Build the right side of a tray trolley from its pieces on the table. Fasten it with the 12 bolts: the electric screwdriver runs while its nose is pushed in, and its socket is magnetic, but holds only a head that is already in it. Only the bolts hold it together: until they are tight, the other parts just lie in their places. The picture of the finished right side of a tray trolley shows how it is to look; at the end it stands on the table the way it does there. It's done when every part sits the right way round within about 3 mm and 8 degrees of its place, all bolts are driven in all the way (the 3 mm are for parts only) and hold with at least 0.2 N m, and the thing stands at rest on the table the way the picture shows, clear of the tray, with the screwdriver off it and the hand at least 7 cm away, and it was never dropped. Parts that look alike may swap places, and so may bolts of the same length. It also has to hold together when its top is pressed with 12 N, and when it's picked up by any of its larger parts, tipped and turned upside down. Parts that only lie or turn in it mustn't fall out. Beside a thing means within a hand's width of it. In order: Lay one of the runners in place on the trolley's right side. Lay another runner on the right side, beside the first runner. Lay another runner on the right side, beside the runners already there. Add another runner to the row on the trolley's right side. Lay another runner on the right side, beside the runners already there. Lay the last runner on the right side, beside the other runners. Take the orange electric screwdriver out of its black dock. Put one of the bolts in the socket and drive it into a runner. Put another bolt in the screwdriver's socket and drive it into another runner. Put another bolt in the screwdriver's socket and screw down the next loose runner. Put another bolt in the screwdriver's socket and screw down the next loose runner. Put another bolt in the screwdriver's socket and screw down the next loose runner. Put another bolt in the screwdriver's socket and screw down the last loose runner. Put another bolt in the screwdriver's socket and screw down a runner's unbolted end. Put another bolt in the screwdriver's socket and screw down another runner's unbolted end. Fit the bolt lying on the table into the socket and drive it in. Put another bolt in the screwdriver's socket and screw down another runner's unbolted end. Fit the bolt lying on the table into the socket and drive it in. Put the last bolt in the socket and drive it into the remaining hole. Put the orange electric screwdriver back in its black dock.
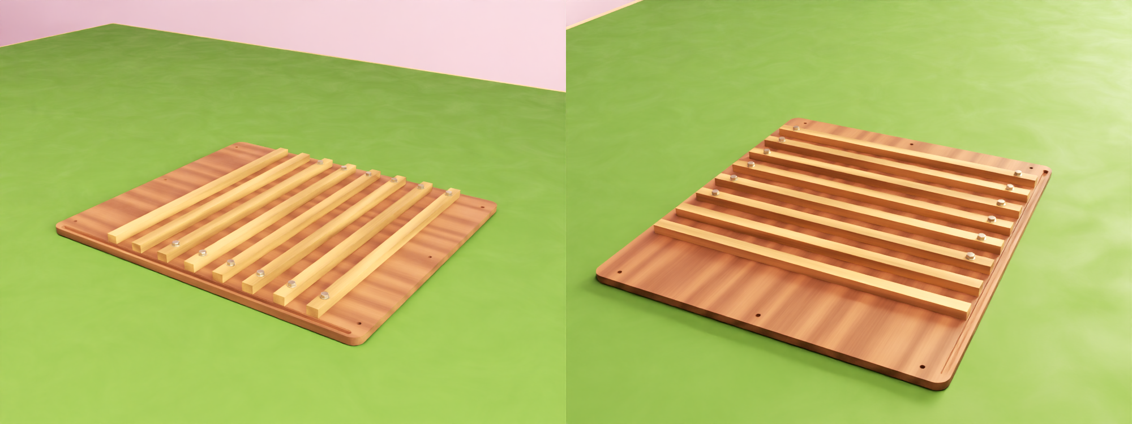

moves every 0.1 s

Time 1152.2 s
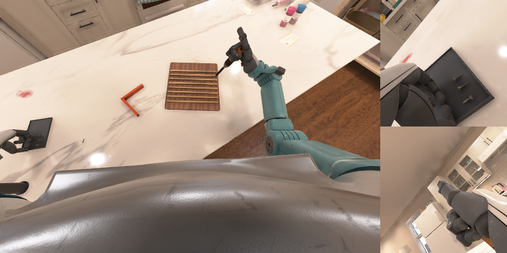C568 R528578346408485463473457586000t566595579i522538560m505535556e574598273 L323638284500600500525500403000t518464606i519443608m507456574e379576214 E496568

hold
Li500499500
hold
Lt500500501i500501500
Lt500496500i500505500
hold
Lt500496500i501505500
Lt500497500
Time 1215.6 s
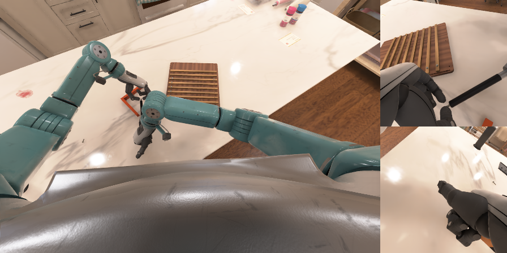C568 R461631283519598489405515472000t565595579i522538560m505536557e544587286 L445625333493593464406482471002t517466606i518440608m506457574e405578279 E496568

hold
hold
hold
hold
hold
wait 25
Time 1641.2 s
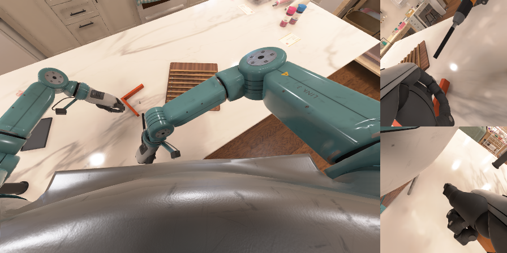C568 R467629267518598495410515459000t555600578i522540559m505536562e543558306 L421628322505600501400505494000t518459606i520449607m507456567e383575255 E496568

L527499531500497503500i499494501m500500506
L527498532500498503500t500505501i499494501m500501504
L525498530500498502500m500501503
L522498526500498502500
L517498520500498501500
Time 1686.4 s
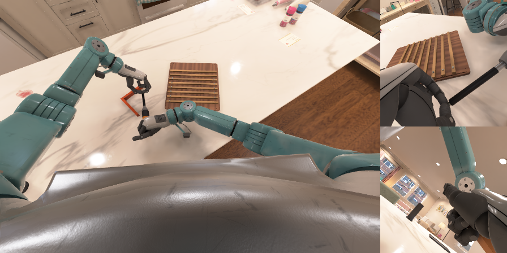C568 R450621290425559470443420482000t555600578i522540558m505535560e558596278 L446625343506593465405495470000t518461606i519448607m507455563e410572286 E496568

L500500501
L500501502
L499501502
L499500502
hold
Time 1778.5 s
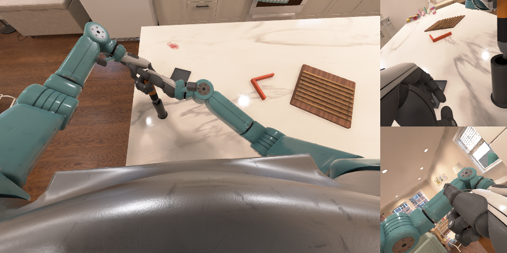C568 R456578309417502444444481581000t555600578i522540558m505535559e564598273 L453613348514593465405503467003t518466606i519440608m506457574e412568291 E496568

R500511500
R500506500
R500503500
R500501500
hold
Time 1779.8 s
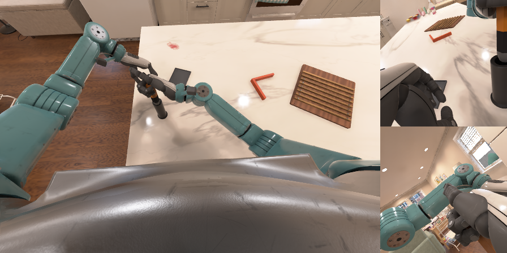C568 R455582309418503444444480580000t555600578i523540558m505535559e563599272 L453613348514593465405503467003t518466606i519440608m506457574e412568291 E496568

hold
hold
hold
hold
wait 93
R500502502
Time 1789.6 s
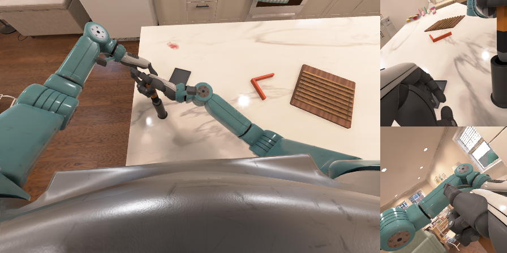C568 R455582309417503444444480581000t555600578i523540558m505535559e563599272 L453613348514593465405503467003t518466606i519440608m506457574e412568291 E496568

R500504503
R500506502
R500500500500500500500
hold
hold
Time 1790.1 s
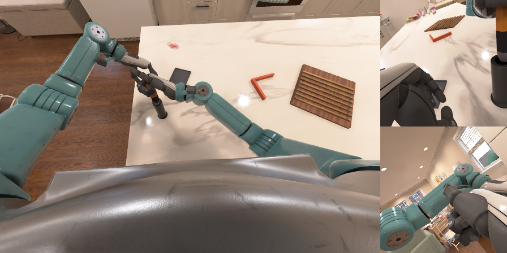C568 R455582310418504443444480580000t555600578i523540558m506535559e563599272 L453613348514593465405503467003t518466606i519440608m506457574e412568291 E496568

hold
hold
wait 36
Ri500502497m500502496
Rt508492505i499493506m500502498
Rt518470521i498493536m500500522
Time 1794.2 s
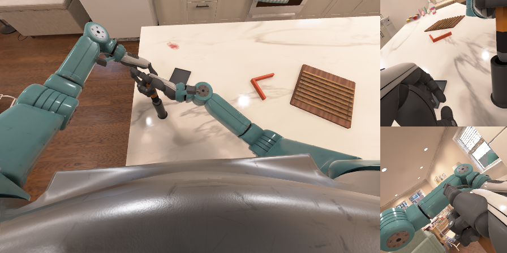C568 R455582310418503444444480581000t556599579i523539558m506534559e563599272 L453613348514593465405503467003t518466606i519440608m506457574e412568291 E496568

Rt508437539i498520564m499525556
Rt473410542i500568560m499563564
Rt451418528i500568535m499566545
Rt454445510
Rt475474498i500517496
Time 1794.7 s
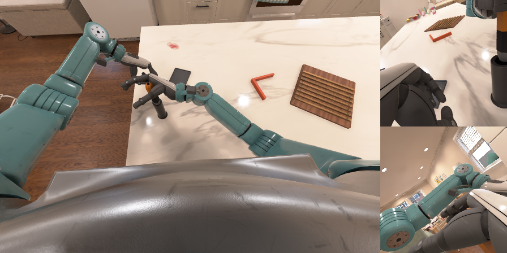C568 R455582310418503443444480581070t536507627i521593627m504591626e563599272 L453613348514593465405503467003t518466606i519440608m506457574e412568291 E496568

Rt489487497i500510498m500511499
Rt492494498
R500500501
R503500503499500500500
R507500505
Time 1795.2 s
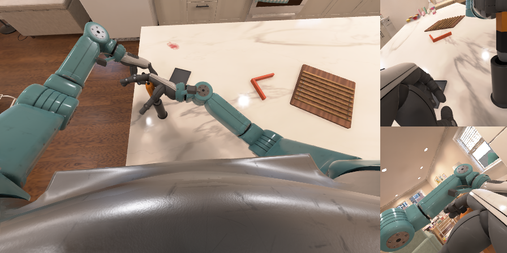C568 R456582310418503443444480581096t516488623i521605624m504606626e563599272 L453613348514593465405503467003t518466606i519440608m506457574e412568291 E496568

R514500509
R520500513
R525500518
R529500522
R529500521
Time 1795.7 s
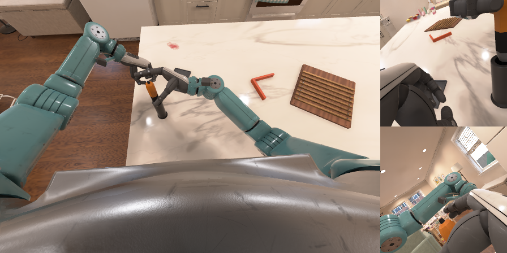C568 R467582318417502444444481581096t515488623i521605624m504606625e568598274 L453613348514593465405503467003t518466606i519440608m506457574e412568291 E496568

R525500517
R518500512
R511500507
R506500504
hold
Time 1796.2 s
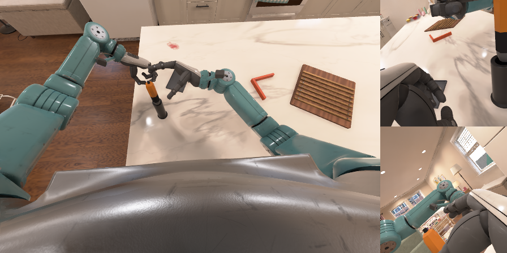C568 R476582324418502443444481581096t515488623i521605624m504606625e572596275 L453613348514593465405503467003t518466606i519440608m506457574e412568291 E496568

hold
hold
hold
hold
hold
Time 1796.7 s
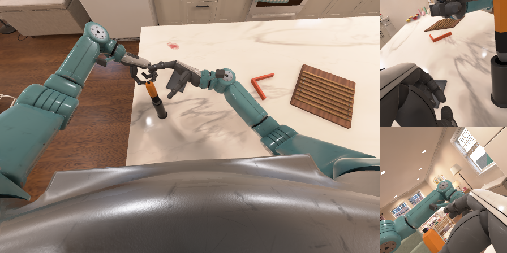C568 R476582324418502443444481581096t515488623i521605624m504606625e572596275 L453613348514593465405503467003t518466606i519440608m506457574e412568291 E496568

hold
hold
hold
hold
hold
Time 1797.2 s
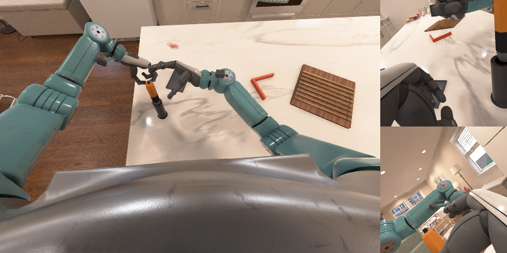C568 R476582324418502443444481581096t515488623i521605624m504606625e572596275 L453613348514593465405503467003t518466606i519440608m506457574e412568291 E496568

done
